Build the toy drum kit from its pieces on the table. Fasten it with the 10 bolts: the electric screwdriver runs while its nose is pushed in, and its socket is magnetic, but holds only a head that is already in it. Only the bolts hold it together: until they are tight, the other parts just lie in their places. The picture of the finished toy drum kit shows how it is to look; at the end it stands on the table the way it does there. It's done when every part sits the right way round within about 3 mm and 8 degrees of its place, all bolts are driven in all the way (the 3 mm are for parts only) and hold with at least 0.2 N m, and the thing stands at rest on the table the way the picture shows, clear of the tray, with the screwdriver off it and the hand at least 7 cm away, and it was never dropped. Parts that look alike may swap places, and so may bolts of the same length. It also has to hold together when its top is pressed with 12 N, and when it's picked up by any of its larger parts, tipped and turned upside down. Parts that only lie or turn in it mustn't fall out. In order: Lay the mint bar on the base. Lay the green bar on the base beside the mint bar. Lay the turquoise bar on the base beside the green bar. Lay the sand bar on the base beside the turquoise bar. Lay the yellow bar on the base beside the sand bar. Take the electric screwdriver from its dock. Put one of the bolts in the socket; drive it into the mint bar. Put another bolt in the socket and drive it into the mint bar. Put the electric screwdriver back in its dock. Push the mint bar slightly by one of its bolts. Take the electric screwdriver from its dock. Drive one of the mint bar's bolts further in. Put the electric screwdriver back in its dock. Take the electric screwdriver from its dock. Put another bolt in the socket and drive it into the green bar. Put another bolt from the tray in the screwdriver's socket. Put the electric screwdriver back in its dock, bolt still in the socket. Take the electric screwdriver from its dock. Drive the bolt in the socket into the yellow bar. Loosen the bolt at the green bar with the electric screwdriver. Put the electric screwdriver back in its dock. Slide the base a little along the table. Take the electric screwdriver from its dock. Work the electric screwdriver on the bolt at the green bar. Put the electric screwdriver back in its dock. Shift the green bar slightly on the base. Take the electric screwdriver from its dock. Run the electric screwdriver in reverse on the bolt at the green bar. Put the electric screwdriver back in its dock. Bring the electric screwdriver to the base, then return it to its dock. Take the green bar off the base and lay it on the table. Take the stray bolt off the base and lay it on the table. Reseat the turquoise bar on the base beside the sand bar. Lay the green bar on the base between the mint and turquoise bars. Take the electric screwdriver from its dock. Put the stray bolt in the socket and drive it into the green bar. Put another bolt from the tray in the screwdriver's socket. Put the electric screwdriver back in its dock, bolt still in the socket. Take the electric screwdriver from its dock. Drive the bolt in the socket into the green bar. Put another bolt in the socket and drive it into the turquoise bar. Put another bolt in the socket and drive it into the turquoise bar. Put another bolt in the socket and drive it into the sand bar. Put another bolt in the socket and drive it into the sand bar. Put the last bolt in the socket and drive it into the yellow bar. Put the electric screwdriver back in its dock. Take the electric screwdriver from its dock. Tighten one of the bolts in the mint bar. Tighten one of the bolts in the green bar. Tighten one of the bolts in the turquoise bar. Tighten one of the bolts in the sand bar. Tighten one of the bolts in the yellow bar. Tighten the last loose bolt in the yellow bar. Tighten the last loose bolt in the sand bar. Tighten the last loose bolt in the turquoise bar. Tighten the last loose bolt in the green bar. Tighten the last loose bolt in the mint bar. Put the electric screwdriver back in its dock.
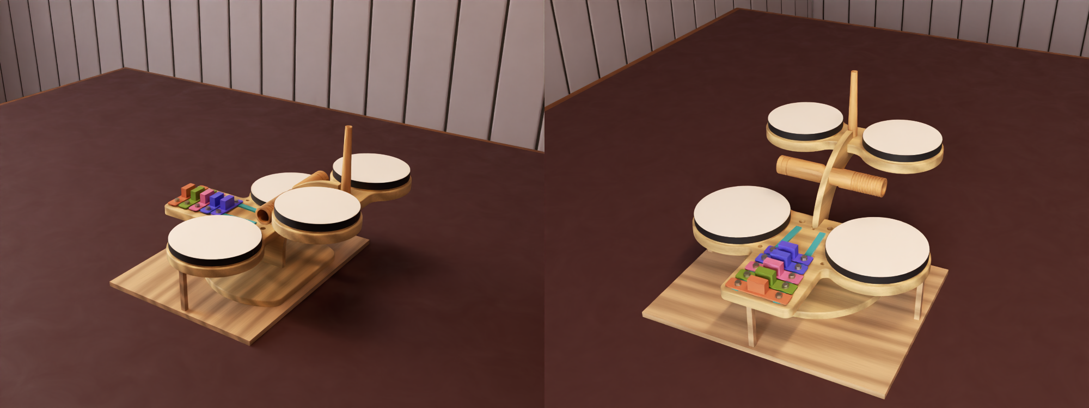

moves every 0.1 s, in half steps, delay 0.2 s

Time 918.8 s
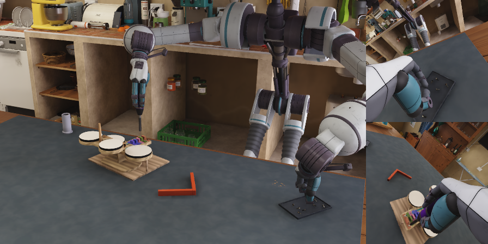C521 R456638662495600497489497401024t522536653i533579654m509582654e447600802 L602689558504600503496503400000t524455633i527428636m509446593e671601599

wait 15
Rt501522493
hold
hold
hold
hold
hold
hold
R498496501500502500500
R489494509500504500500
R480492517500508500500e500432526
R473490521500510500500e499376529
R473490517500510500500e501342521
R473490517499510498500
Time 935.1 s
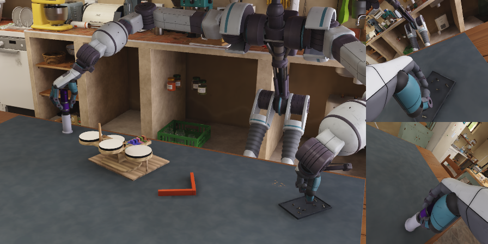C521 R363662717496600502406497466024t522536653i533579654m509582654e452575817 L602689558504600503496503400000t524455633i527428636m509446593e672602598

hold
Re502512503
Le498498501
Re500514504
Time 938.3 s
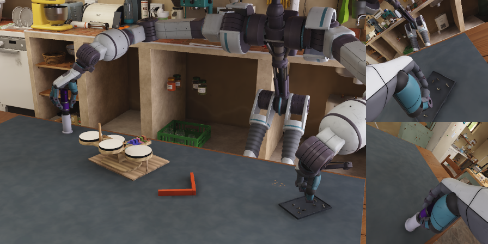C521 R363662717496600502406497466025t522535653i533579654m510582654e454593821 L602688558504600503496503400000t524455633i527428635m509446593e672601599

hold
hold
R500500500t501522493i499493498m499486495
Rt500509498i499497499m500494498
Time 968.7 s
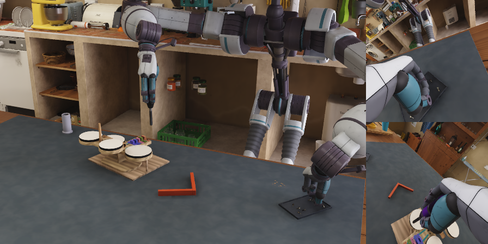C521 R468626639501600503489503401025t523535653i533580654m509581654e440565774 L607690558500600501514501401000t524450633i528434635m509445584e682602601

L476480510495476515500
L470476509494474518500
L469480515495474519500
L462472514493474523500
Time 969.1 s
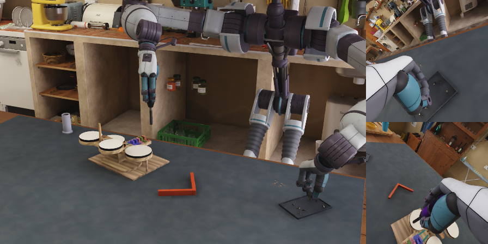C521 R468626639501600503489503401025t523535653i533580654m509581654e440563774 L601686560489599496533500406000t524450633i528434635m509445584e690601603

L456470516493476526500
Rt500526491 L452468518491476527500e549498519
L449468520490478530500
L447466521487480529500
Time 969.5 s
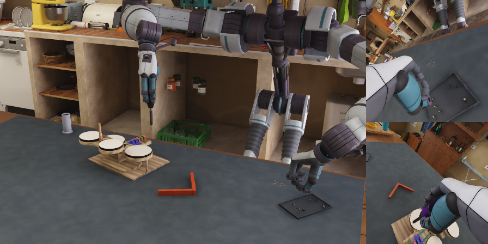C521 R468626639501600503489503401025t522535653i533580654m509581654e440564774 L591679563474596487550501413000t524450633i528434635m509445584e700601607

Rt501527491i498488497 L450466522487480529500
L447470524486480530500e539504521
Rm500485494 L444474523486480530500
R503496498 L442476524483480529500
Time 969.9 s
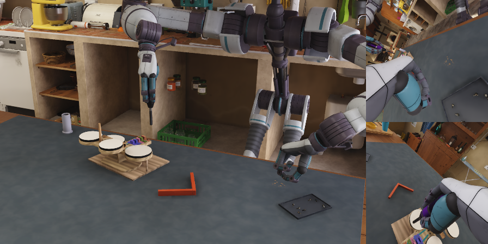C521 R468626639501600503489503401025t522536653i533580654m509581654e440564774 L579672566459587473561504421000t524450633i528434635m509445584e708602611

R509494492t501526492m500486494 L442478524483478529500
R522490479t501525492 L443478521482480528500e515506509
R539486464498500501500t501524492i498489496 L443484521481480526500
R556482446 L443488521480480524500
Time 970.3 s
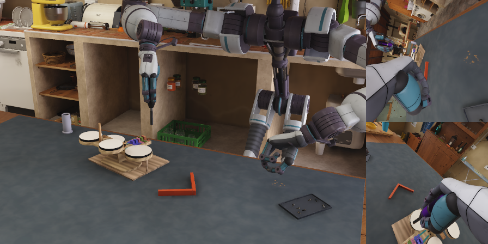C521 R471625636501600503489503401025t522535653i533580654m509581654e440563772 L566667570450575457571508430000t524450633i528434635m509445584e712603613

R565480438i499489497m499487495 L445492525481482523500
R554482450t501525492m499486495 L458494519484486519500
R536488466t502527491m499486494e506478456 L472496512490492514500e486476490
R524488478t502526492 L479498511492494510500e490496495
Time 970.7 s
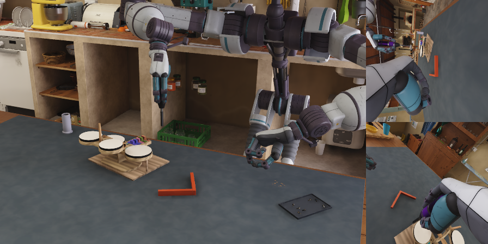C521 R482622626500600503489503401025t522535653i534580654m509581654e440558757 L557665573446563443578511438000t524450633i528435635m509445584e710601612

R523488481498500501500 L478496514493494507500
R525492480t501525492 L478502514493494507500t501498499e497554511
R527490476t501524492 L480498505491494508500
R528490473 L478500507491494508500
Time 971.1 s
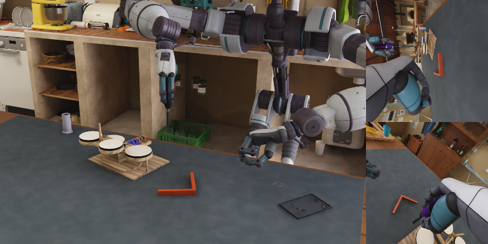C521 R487620621500600502489502401025t522536653i534580654m509581654e441555751 L552664575446556438580512441000t524450633i528435635m509445584e709605612

R531490471t501524493 L475502509490490511500e493602530
R535488469498500501500 L470498512489488512500
R538488470e511482458 L468498513487488510500
R546484460m500487495 L464498513484488512500e471608541
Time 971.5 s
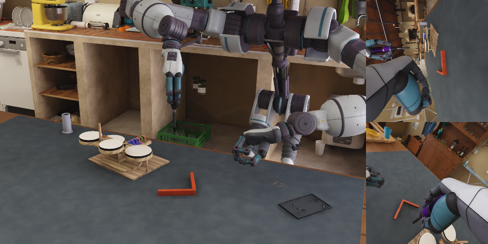C521 R493619615500600502489502401025t522535653i534580654m509581654e443553742 L546664576446549431582513445000t524450633i528435635m509445584e707624617

R561482443t502524493i498490497e526472425 L454502517482486516500
R572486434498500501500t502523493 L452506521480484517500e447646570
R573484431 L453504520480482517500
R570490435 L458502519479482515500
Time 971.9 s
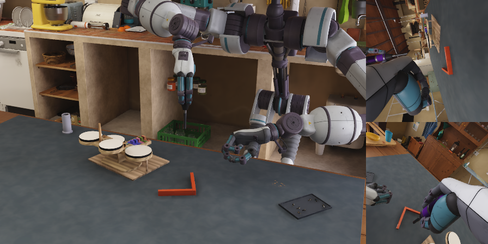C521 R505616604500600502489502401025t522535653i533580654m509581654e448547728 L538664579449536422586516451000t524450633i528435635m509445584e699648627

R567506442e538490417 L458508519482484513500
R559518447 L462504514483486511500
R550528455 L468504513486488508500
R535536466e521510454 L476502510488490507500t500498499
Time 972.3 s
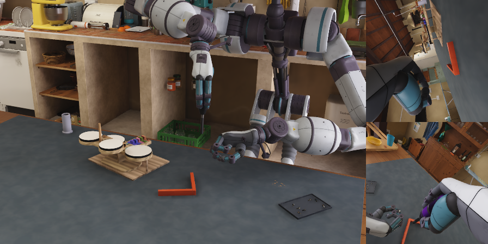C521 R520618590499600502489501401025t522535653i533580654m509581654e456545711 L529664582456520412589519459000t525450633i528435635m509445584e686671643

R524536478 L479500508492494505500
R516530488 L484500508493496504500
R509522492497500499500 L490500506495496503500
R504510495 L495500503
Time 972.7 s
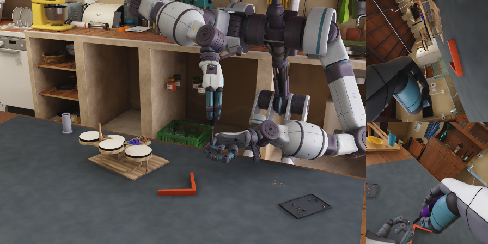C521 R525624586499600501489501401025t522535653i533580654m509581654e459548702 L525664583459514410590520462000t524450633i528435635m509445584e679680652

R502504499498500501500
hold
R501498502m500488495
hold
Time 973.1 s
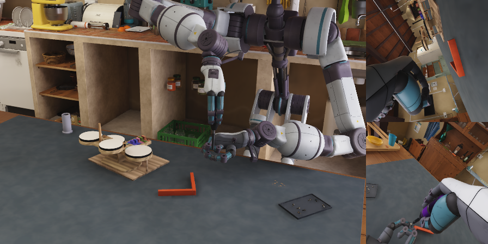C521 R526626585499600500489500401025t522535653i533580654m509581654e459549701 L525664583460513409591520463000t524450633i528435635m509445584e677681654

hold
hold
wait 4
Rt502523493
hold
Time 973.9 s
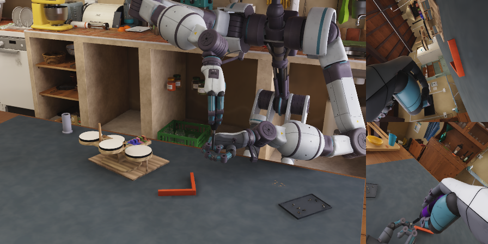C521 R526626585499600500489500401025t522535653i533580654m510581654e459549702 L525664583460513409591520463000t524450633i528435635m509445584e677681654

Rm499488495
hold
hold
hold
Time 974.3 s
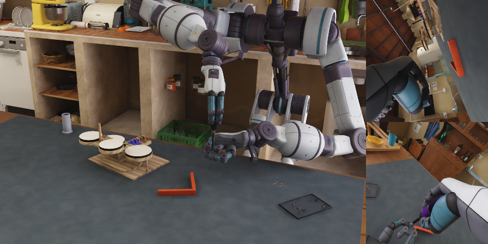C521 R526626585499600500489500401025t522535653i533580654m509581654e459549702 L525664583460513409591520463000t524450633i528435635m509445584e677681654

R500504500
R501510502
R501520502
R503524501e501506494
R503522501
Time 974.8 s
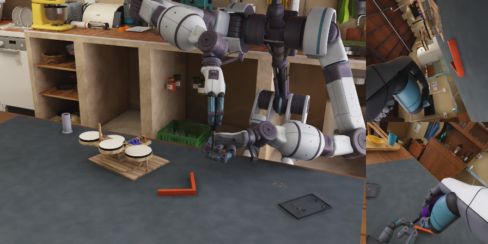C521 R526628585499600500489500401025t522535653i533580654m509581654e459550701 L525664583460513409591520463000t524450633i528435635m509445584e677681654

R504514500
R503510501
R502506499
R500504500
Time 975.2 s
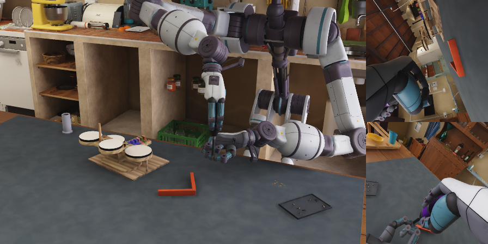C521 R526632585499600500489500401025t523535653i533580654m509581654e459551700 L525664583460513409591520463000t524450633i528435635m509445584e677681654

R500502500
R500500500
Rt502524493
hold
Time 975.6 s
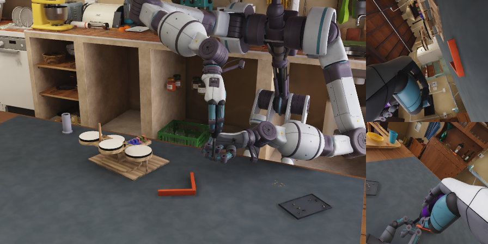C521 R526633585499600500489500401025t522535653i533580654m509581654e459552700 L525664583460513409591520463000t524450633i528435635m509445584e677681654

hold
hold
hold
Rt502523493
hold
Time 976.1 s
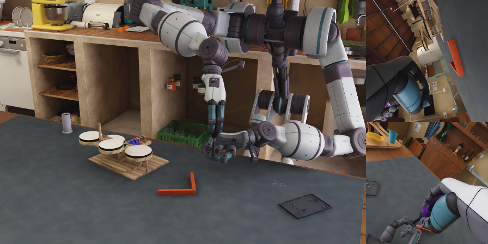C521 R526633585499600500489500401025t523535653i533580654m509581654e459552700 L525664583460513409591520463000t524450633i528435635m509445584e677681654

Lt500497498i500502499m500500499
Lm500500498
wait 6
R500502500 L498498501
R501508497
R502512499
R501514502t501524492
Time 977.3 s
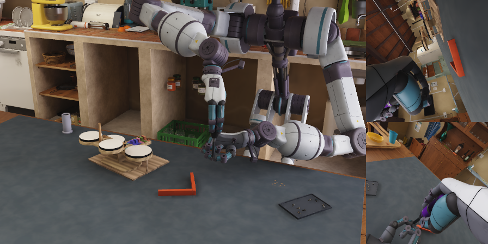C521 R526634585499600500489500401025t523535653i533580654m509581654e459552700 L524664583460513409591520463000t525450633i528435635m509445582e677681654

R501512502 L501494502499500498500
R501510502t502525492i498489497 L501494502497500492500
Rt502526491i498488496m500487495 L500494500494500487500
L500494500492500484500i501503498
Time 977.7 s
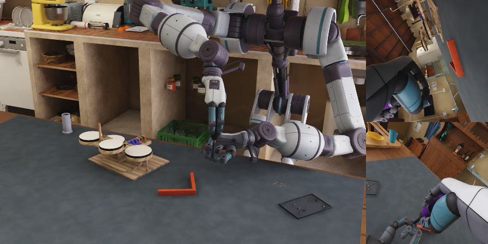C521 R526635585499600500489500401025t523535653i533580654m509581654e459553699 L525664584460513409591517463000t526450633i528434635m509445582e677680653

L502494499493500481500m500500498
R499508503t502527491m499486495 L503498501495500480500
Rt502528491i498487496 L501496502497500492500m500500499
L500496500506500510500m500500501
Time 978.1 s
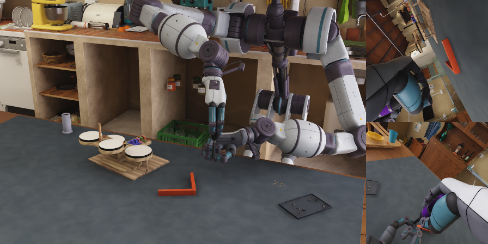C521 R526635585499600500489500401025t523535653i533580654m510581654e459553699 L525664583462513408593503462000t527450633i528434635m509445581e679674645

L500496500512502523500
L502496499512500528500
L501498502510500527500
R499506503 L499498503508500524500
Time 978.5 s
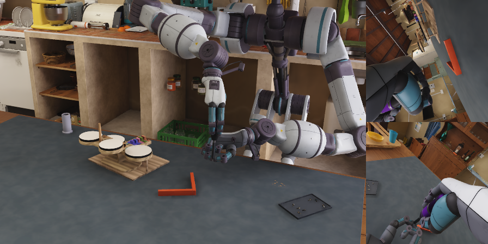C521 R526635585499600500489500401024t523535653i534579654m509581654e459553699 L525664583460514409591517462000t526450633i528434635m509445582e678679652

R499502503t502527491i498488496
R499496503 L501498502498498497500t499496498m500500499
R499494503 L501496502495498489500m500500498
R499494503 L501498502495500489500t499497499i500501500
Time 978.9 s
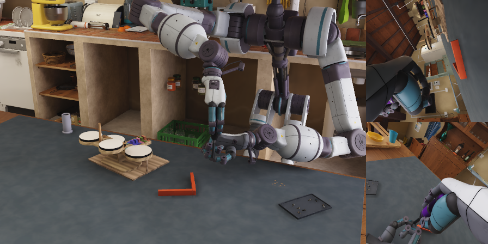C521 R526635585499600500489500401025t523535653i534579654m509581654e459553700 L525664583459512410589526463000t526450633i528436634m509445582e676684658

R499494503e503492501 L501500502497500492500m499500500
R498492501 Lm500500501
R500488500 L500502500502500499500i500502499m500500502
R499482498 Lt500497498
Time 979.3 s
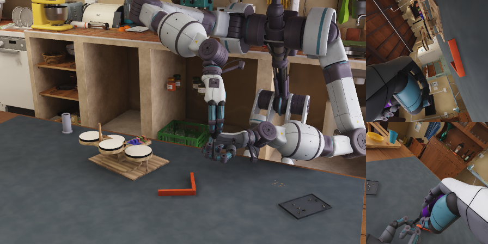C521 R526634585499600500489500401025t523535653i534580654m509581654e459552700 L525664584460512409591520463000t525449633i528435635m509445581e677682654

R499474498
R502468499
R502466499 Lt500496498i500503499m500500499
R500474500e502482503 Lm500500498
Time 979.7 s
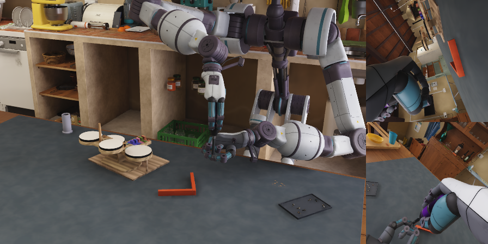C521 R526629585499600500489500401025t523535653i534580654m509581654e459550701 L525664584460513409591520463000t524449633i528436634m509445582e677682654

R498484501 Le503492498
R501492502 Lm500499498
hold
hold
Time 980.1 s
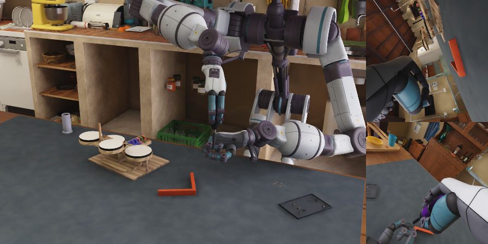C521 R526626585499600500489500401025t523535653i534580654m509581654e460549701 L525664584460513409591520463000t524449633i528436635m509444579e677681654

Lm500500501
hold
hold
Rm500487495
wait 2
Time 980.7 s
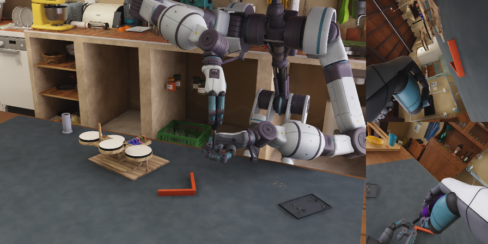C521 R526626585499600500489500401025t523535653i534580654m509581654e460548701 L525664584460513409591520463000t524449633i528436635m509444580e677681654

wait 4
Rt502526491
hold
hold
Rt502527491
hold
hold
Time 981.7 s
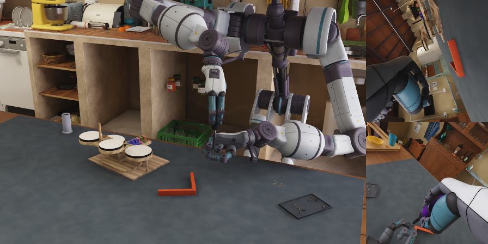C521 R526626585499600500489500401025t523535653i534580654m510581654e460548701 L525664584460513409591520463000t524449633i528436635m509444580e677681654

hold
R497492502
R494482506
R486468516t502526492
R475454527e485478537
R460452541
R448460553502500499500m499487495
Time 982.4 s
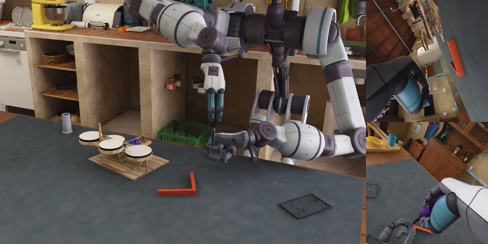C521 R523621588499600500489500401025t523535653i534580654m510581654e458546706 L525664583460513409591520463000t524449633i528436635m509444580e677680654

R438484567e462504583 L501502502t500497498i500502499m500501501
R429498572i497489497 L502500499502498499500t500501499i500498500m500500502
R427514576t502525492e459522596 L513498494508494497500t500505500i499494501m500501505
R429524575 L529492489516486495500t500506500i499493501m500501510
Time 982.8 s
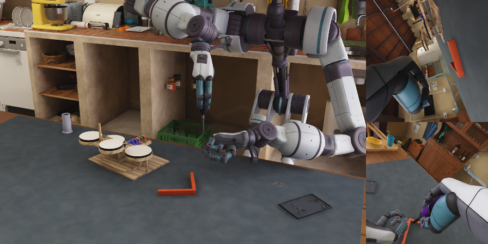C521 R513616599499600500489500401025t523535653i534580654m509581654e450547723 L525664584460513409591520463000t524449633i528436635m509445581e678681653

R432530573501500497500e468530593 L545494481525476491500m500501510
R436534571 L560496472535466488500
R433534567t501525492 L571494463543460490500i500499500
R430540569e482538592 L581496459549454491500
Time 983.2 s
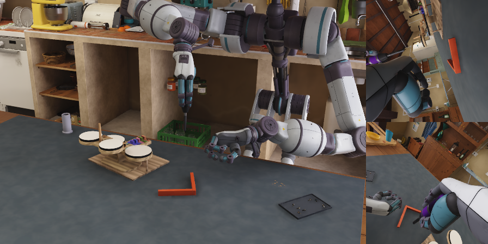C521 R496622616500600500489500401025t523535653i533580654m509581654e443553743 L534664579475531408596520481000t524455633i527429635m509446592e678679653

R428538570 L587500458552452493500
R428530570 L590500458553452498500
R432528568502500499500e495534590 L591506457552452503500
R434528564 L591514457549454507500e474504500
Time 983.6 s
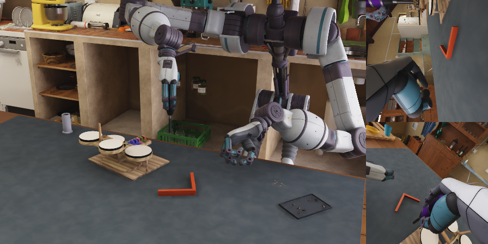C521 R483630629500600500489500401025t523535653i533580654m509581654e439562763 L551665572501559419598517514000t524456633i527428636m509446592e673680651

R436530563e504532582 L589524457547456511500
R439536564 L582534458547456515500
R447526554 L580530455545456519500
R457526545502500499500t500525492 L587540455541456521500
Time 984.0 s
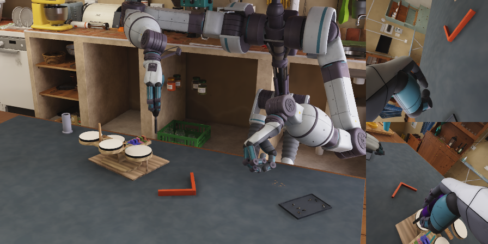C521 R470637643501600501489501401025t523535653i533580654m509581654e440570780 L570670565517583448587512548000t524456633i527428636m509446592e670681652

R469520533 L591544453536458524500
R479510520 L589548457534460528500
R490504511 L579550460530462529500
L567544463525468525500
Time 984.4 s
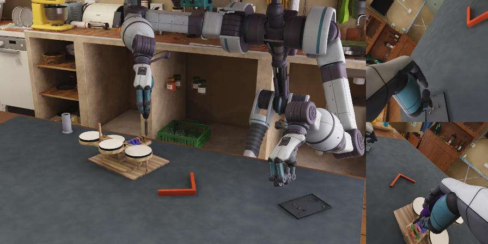C521 R461642652502600501489501401025t523535653i533580654m509581654e441574789 L587679557512597479567507574000t524456633i527428636m509446592e670683656

L550534471518474517500
L533522482512482511500
L519514493507490507500
hold
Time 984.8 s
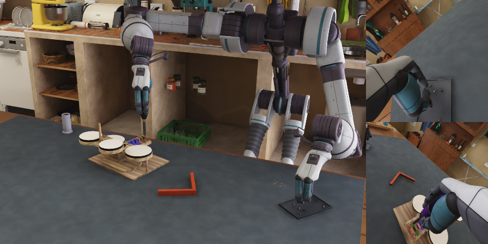C521 R460642652501600501489501401025t522536653i533580654m509581654e441574790 L599687551498600498548503588000t524456633i527428636m509446592e669685659

hold
hold
hold
hold
